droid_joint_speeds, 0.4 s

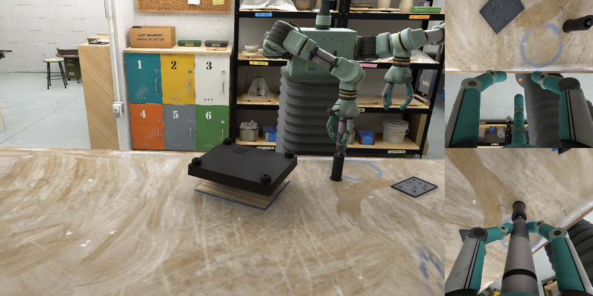R joints 105 5 -119 85 -93 76 40, 514 11 169, 0 0 -100, -98 -17 0, 24, tips 0 -19 146, 19 11 146, -17 8 146. L joints 115 49 -109 124 -106 98 -18, 402 221 269, 0 0 -100, 50 -87 0, 49, tips 0 33 147, 28 -16 146, -28 -16 147. Torso joints 373. Base. Camera 1805 -383 641, -93 -3 -38, -4 100 1

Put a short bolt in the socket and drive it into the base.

[0.28, 0.01, 0.07, -0.05, 0.20, 0.23, -0.22, 0.84, 0.000, 0.000, 0.000, 0.000, 0.000, 0.000, 0.000, 0.000, 0.000, 0.00, 0.00, 0.00, -0.01, 0.00, 0.00, -0.01, 0.66, 0.000, 0.000, 0.000, 0.000, 0.000, 0.000, 0.000, 0.000, 0.000, -0.001, 0.000, 0.000, 0.000]
